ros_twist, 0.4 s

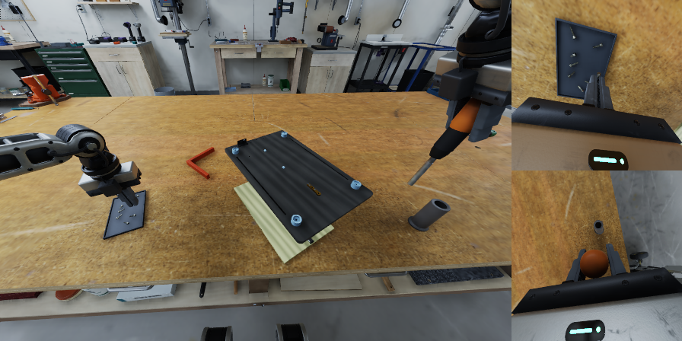R 385 -385 300, -4 -44 -90, -100 2 4, 35. L 447 349 43, 1 -2 -100, 34 -94 2, 2. Base. Head -2 42. Camera 124 -3 446, 74 -3 -67, -3 -100 0

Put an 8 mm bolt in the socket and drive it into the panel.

right_twist: {linear: {x: 0.033, y: 0.204, z: 0.081}, angular: {x: 0.23, y: 0.01, z: 1.06}}
right_gripper: {position: 0.025}
left_twist: {linear: {x: -0.001, y: -0.088, z: 0.192}, angular: {x: -0.41, y: -0.31, z: -0.55}}
left_gripper: {position: 0.000}
cmd_vel: {linear: {x: 0.000, y: 0.000}, angular: {z: 0.000}}
head: {pan: 0.00, tilt: 0.00}
